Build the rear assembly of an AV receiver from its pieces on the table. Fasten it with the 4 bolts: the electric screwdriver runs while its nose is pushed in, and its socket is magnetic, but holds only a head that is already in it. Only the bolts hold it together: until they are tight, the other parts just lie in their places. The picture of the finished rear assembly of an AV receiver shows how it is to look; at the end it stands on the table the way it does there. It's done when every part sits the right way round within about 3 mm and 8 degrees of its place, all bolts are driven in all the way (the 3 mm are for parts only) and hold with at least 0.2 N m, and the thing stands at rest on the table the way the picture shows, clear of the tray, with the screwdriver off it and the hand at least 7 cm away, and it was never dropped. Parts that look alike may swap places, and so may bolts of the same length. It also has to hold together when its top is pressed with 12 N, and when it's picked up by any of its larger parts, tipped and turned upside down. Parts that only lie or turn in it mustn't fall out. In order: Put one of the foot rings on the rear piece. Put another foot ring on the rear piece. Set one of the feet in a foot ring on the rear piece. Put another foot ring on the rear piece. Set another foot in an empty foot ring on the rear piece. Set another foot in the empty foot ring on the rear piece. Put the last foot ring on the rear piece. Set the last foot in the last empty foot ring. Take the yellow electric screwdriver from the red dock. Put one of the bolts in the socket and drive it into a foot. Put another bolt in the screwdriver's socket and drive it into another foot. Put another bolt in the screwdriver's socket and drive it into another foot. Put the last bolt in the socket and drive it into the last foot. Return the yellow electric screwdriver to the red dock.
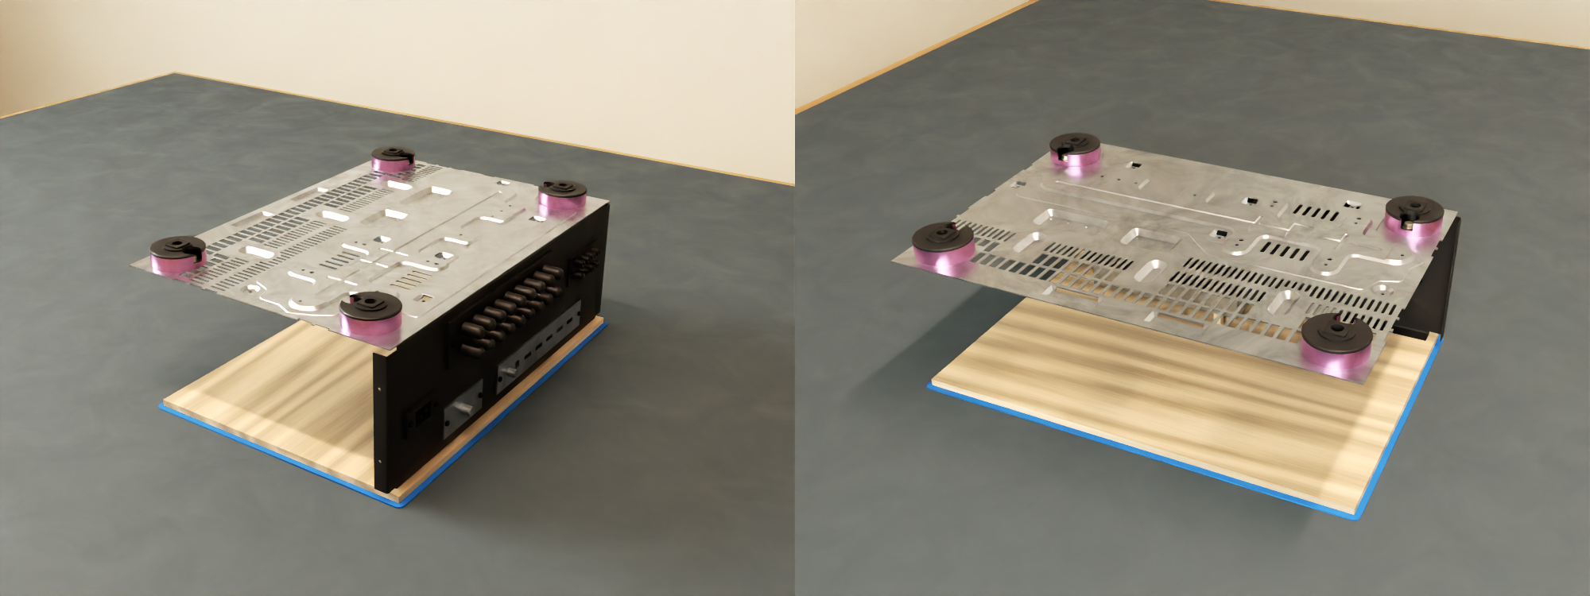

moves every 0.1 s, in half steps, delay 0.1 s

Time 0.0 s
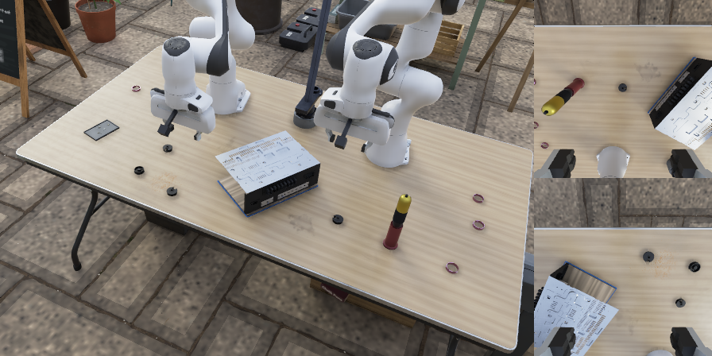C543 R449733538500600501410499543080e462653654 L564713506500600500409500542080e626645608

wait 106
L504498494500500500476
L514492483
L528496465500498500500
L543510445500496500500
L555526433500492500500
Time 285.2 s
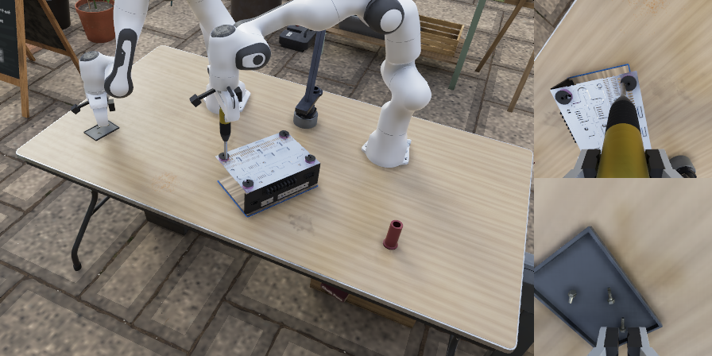C543 R351804644501600501471500596007e419664665 L477737568501600499466501594037e589657603

L498502496
L500502496
L500502496
L503502497
L503502497
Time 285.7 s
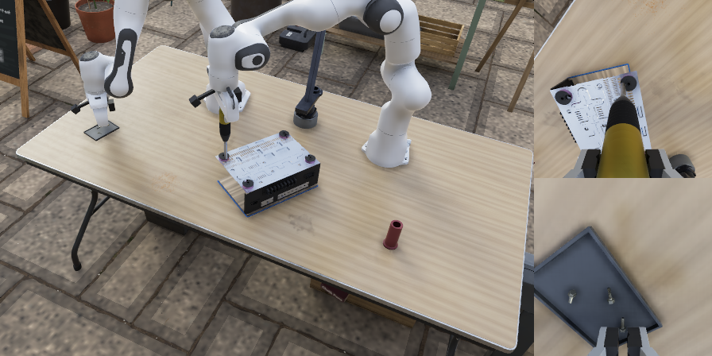C543 R351804644501600501471500596007e419664665 L477737567501600500466500594037e588657602

L503502497
hold
hold
hold
L501502497
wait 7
L500502500
L499502503
hold
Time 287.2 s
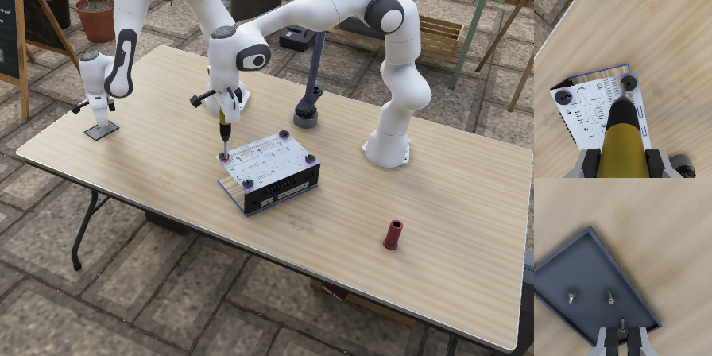C543 R351804644501600501471500596007e419664665 L477737567500600500466500594037e589656602

L499504503
L500506500
hold
L500506500
hold
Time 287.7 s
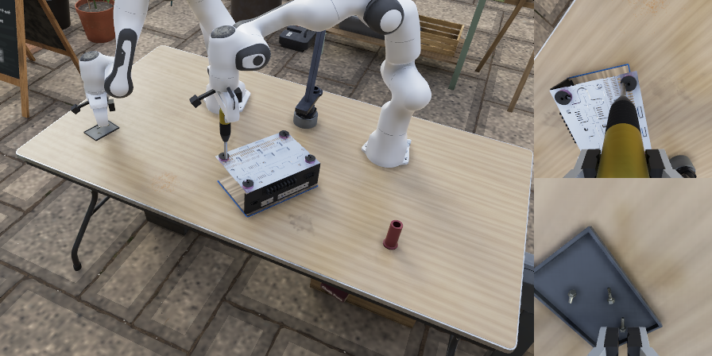C543 R351804644501600501471500596007e419664665 L477737568500600500466500594037e589657602

L500508500
hold
hold
L502506499
hold
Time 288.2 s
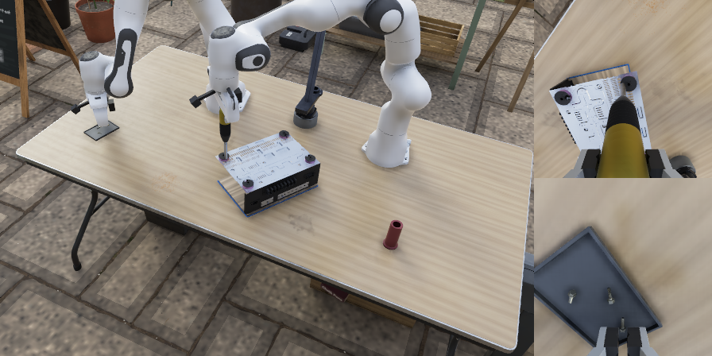C543 R351804644501600501471500596007e419664665 L477738568500600500466500594037e589657602

hold
hold
hold
hold
hold
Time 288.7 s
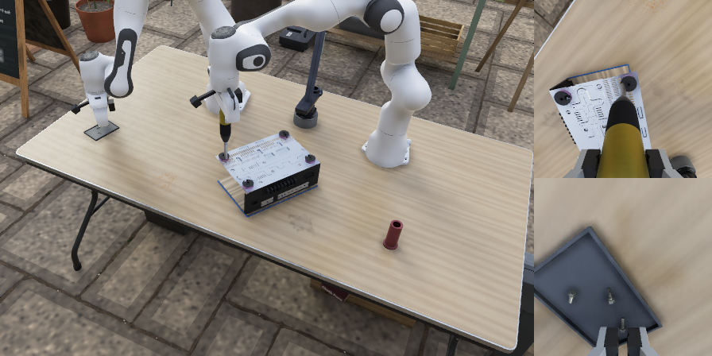C543 R351804644501600501471500596007e419664665 L477738568500600500466500594037e589657602

hold
hold
hold
hold
hold
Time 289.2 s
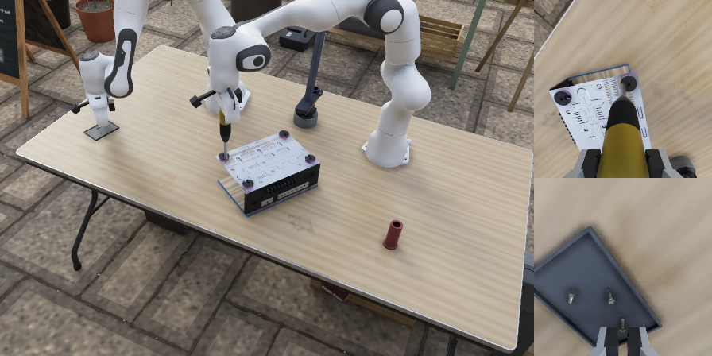C543 R351804644501600501471500596007e419664665 L477738568500600500466500594037e589657602

hold
hold
hold
hold
hold
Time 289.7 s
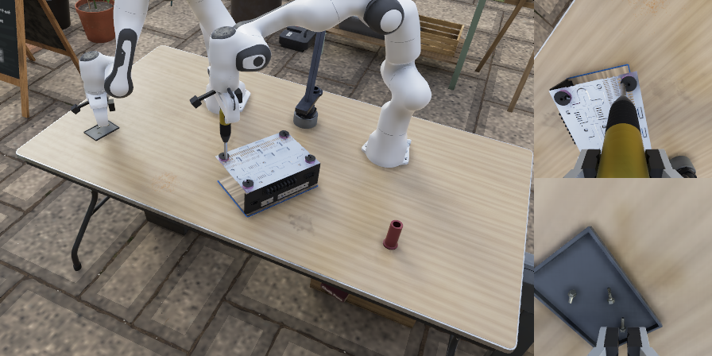C543 R351804644501600501471500596007e419664665 L477738568500600500466500594037e589657602

hold
hold
hold
L500506500
hold
L500508500
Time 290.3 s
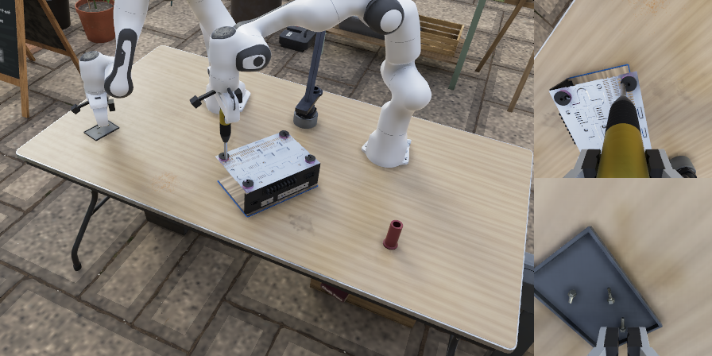C543 R351804644501600501471500596007e419664665 L477738568500600500466500594037e589657602

hold
hold
hold
hold
L500508500
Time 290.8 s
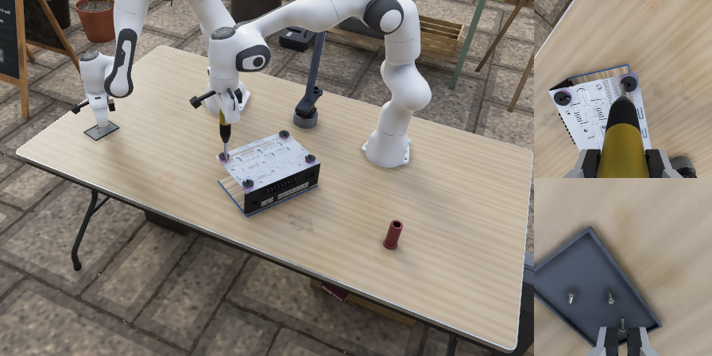C543 R351804644501600501471500596007e419664665 L477738568500600500466500594037e588657602

hold
hold
hold
hold
hold
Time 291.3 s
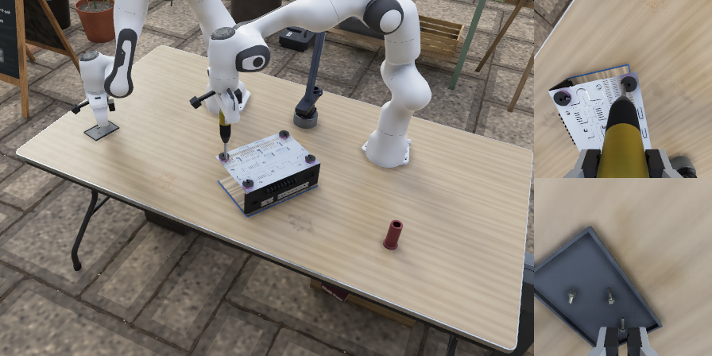C543 R351804644501600501471500596007e419664665 L477739568500600500466500594037e588657602

L500508500
hold
L502508499
hold
hold
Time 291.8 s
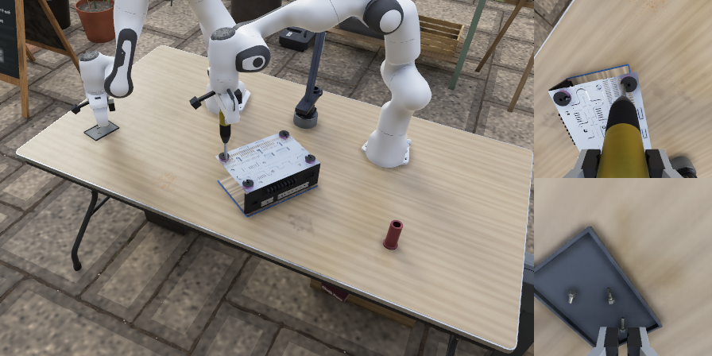C543 R351804644501600501471500596007e419664665 L477739568500600500466500594037e588657602

hold
hold
hold
hold
hold
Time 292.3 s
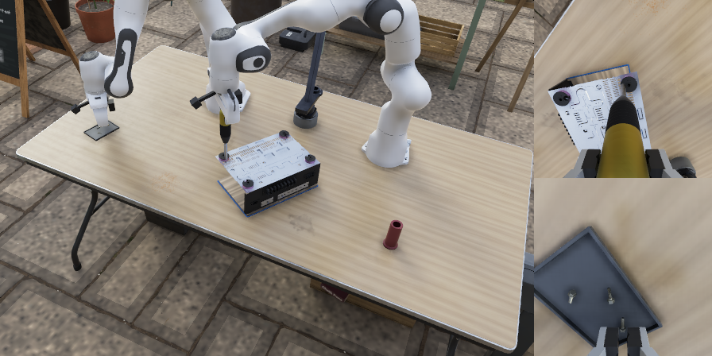C543 R351804644501600501471500596007e419664665 L477739568500600500466500594037e588657602

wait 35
L500506500
R502508499500502500500 L500500500
R504516500 L501494502
R504518500500502500500 L501484502
R500512500 L499474503
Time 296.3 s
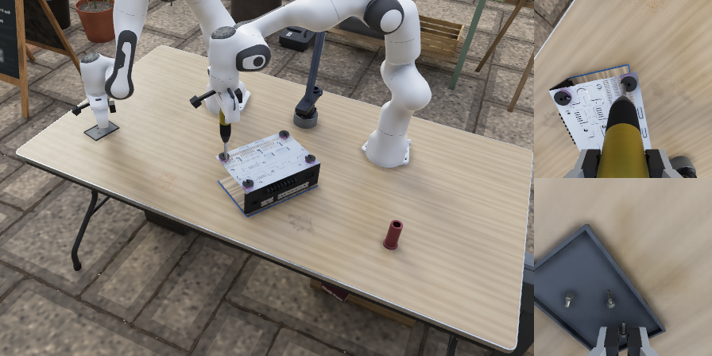C543 R352806644501600501472500596007e418665664 L477738568500600500466500594037e589657602

R498508501 L498466501
R500506500 L497468499
R500504500 L499482498
hold
L500496500
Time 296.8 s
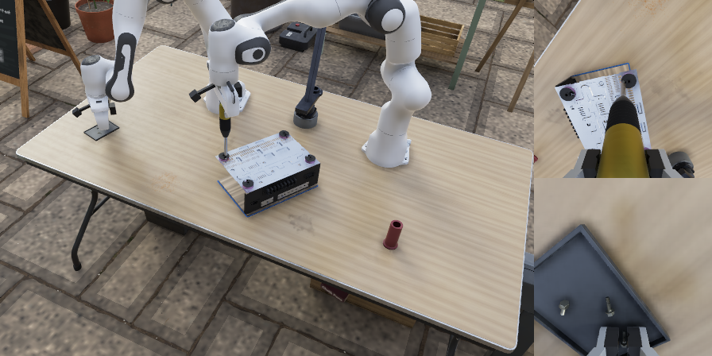C543 R352808643501600501472500596007e417667664 L477732568501600499466501594037e590656603

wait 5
R500502500
hold
R501502502
hold
hold
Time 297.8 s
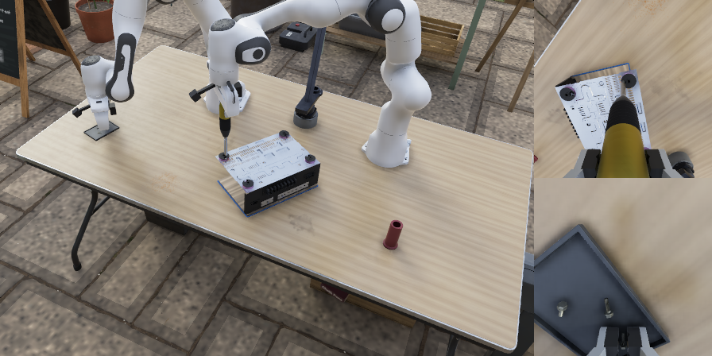C543 R352808644501600501472500596007e417667664 L477732568501600499466501594037e590656603

hold
hold
hold
R500500500500500500493
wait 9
R500500500500500500509
hold
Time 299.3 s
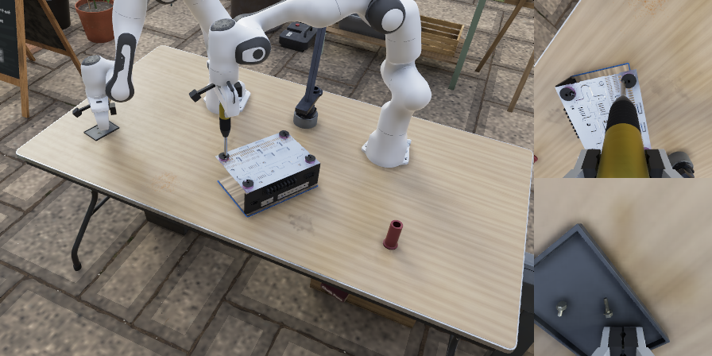C543 R352808644501600501472500596002e417667664 L477732568501600499466501594037e590656603

hold
R500500500500500500509
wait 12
R500486500 L501492502
R502466499502500499500 L499486503
R517444494501502493500 L495478509
R542436486503502481500 L492474512
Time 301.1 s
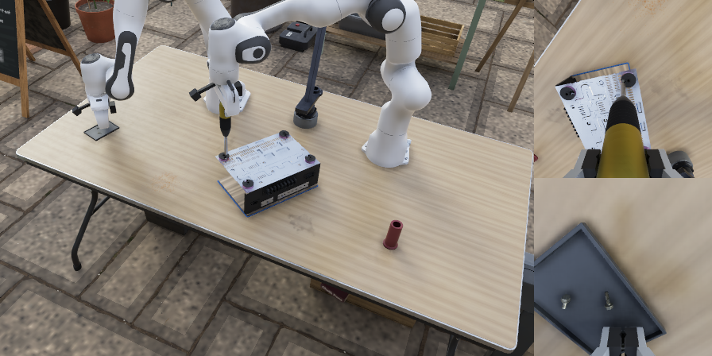C543 R352805644501600501472499596002e419665664 L477731568500600499466501594037e590656603

R563436474503502468500 L489470520
R581442466504504456500 L485466524
R590450461506506449500 L482466532
R595456462507506447500 L479466536
R597462463508506446500 L477466537
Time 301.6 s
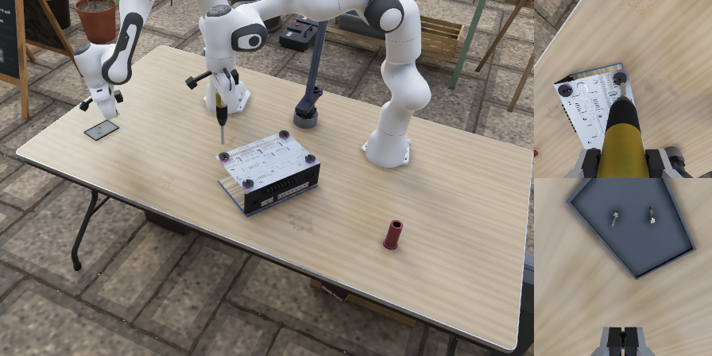C543 R369790637529596503477504597002e431656668 L474724573501600499466501594037e589656604

R597462463509504448500 L477468537
R597464463507504448500 L475470538
R599466462507504448500 L474472540
R601470461509506448500 L473472538
R602472458509504448500e477518484 L473472537
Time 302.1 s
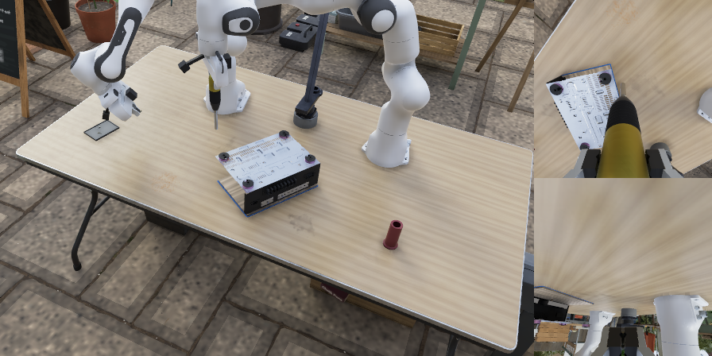C543 R394780627568573507484506598002e432656667 L468716584501600499466501594037e586658606

R599472457509504448500 L472476541
R597472458509504448500 L473476543
R597472458509502448500 L475482538
R598476460509502448500 L475486533
R598480460510502449500 L477492528
